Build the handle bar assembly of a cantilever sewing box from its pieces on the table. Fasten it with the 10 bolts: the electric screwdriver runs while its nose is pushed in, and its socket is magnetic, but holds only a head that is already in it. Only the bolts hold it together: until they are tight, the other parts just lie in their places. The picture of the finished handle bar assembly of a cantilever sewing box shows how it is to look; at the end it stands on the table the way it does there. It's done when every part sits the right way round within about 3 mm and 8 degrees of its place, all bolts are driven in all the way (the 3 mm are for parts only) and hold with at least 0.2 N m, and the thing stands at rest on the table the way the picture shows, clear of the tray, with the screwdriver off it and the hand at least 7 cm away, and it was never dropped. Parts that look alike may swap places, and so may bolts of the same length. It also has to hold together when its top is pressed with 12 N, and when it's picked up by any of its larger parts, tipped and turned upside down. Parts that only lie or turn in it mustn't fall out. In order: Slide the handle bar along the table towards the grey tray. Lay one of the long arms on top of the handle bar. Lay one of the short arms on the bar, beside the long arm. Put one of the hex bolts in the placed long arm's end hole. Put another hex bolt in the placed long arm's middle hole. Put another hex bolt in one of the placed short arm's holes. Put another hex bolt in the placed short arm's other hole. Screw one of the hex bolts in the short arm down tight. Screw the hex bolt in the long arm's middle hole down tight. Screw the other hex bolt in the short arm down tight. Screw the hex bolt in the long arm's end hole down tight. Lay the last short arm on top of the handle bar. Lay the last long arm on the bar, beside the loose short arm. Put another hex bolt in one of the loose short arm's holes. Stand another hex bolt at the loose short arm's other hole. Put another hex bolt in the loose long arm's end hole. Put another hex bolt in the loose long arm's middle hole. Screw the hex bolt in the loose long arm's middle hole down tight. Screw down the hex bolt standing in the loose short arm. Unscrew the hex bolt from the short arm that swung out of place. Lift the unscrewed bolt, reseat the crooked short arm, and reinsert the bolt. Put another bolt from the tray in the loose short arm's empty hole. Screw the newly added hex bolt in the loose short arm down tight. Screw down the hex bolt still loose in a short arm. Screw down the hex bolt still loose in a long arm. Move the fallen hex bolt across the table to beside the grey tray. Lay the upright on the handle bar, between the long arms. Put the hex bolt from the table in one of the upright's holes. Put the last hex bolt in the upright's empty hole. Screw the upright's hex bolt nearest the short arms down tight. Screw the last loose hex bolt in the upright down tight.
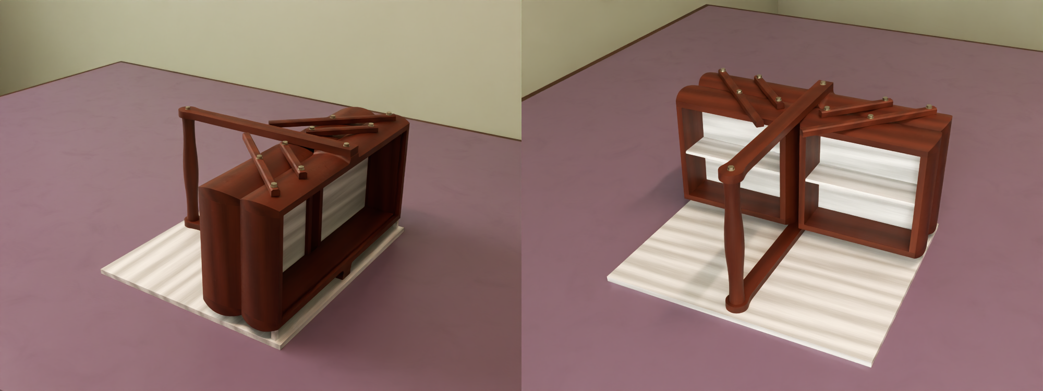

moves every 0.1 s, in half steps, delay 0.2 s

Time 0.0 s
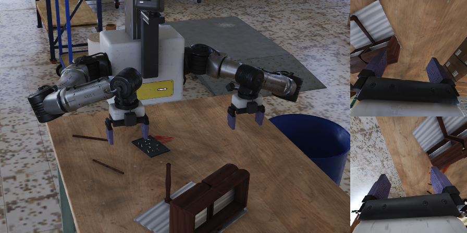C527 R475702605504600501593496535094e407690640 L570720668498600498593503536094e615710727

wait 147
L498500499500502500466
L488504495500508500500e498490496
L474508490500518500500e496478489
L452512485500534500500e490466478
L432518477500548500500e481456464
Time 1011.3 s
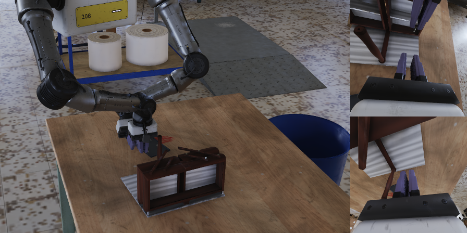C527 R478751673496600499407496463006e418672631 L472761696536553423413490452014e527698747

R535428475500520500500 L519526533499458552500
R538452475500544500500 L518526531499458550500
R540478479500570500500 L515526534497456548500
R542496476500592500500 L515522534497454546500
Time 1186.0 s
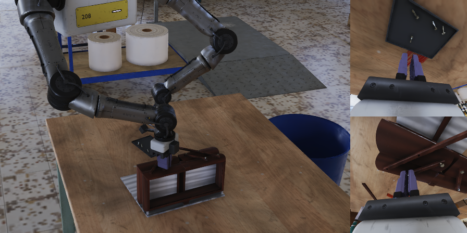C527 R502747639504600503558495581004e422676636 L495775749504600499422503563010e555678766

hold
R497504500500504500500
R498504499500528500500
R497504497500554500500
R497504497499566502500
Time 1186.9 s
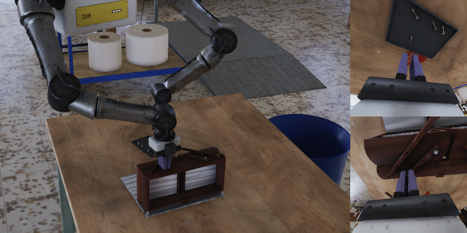C527 R502747638505600501591495542004e420680639 L495775749504600499422503563010e555678766

R497504497499570502500
R497504497499570502500
R497504497502568501500
R497504497500546500500
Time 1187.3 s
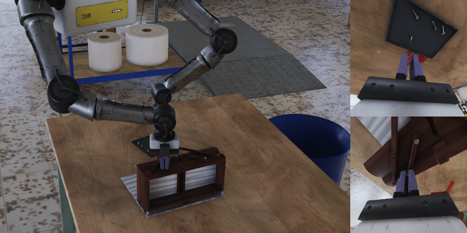C527 R502747637505600499599495486004e420683642 L495775749504600499422503563010e554678766

hold
hold
hold
hold
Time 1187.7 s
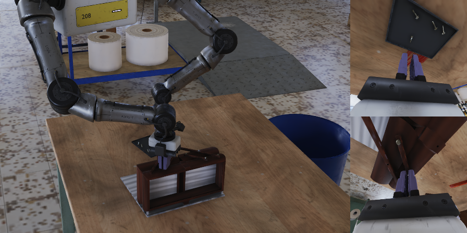C527 R501747637505600498594495467004e419684643 L495775749504600499422503563010e554678766

R497504497499516502500
R495504496499544502500e500506506
R497504495500564500500
R497504495500570500500
R497504497499570502500
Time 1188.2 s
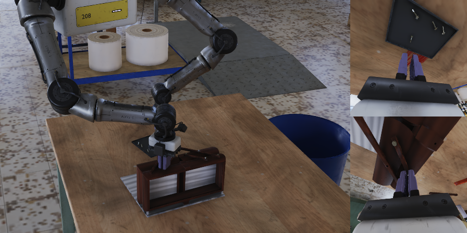C527 R501747637504600497582495443004e419686645 L495775749504600499422503563010e555678766

R495504496499570502500
R495504496500570500500e500512516
R495504496500570500500
R497504497499570502500
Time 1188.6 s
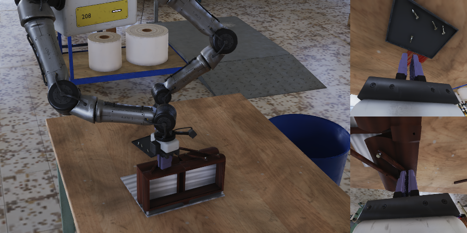C527 R500747637502600496543496410004e419689649 L495775749504600499422503563010e555678766

R497504497499570502500e507532549
R495504496499556502500e506534553
R494506498500528500500
hold
